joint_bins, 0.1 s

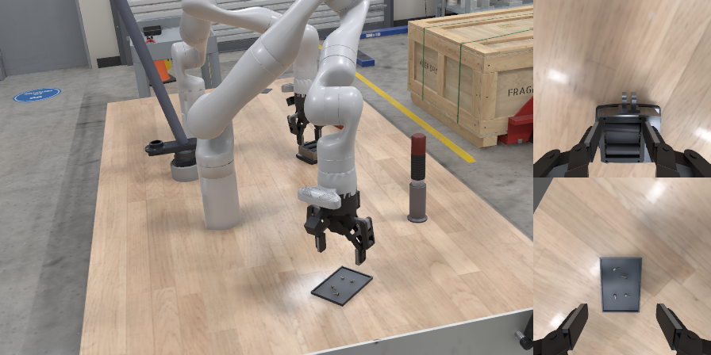R joints -20 49 68 112 -55 59 -28, 259 -694 82, 0 0 -100, -62 78 0, 85. L joints 85 56 67 104 -59 63 -106, 378 -1 63, 0 -1 -100, 93 37 -1, 57. Camera -45 -1741 753, 14 90 -41, 98 -20 -9

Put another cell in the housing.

128 128 128 128 128 128 128 255 128 127 129 128 129 129 127 187
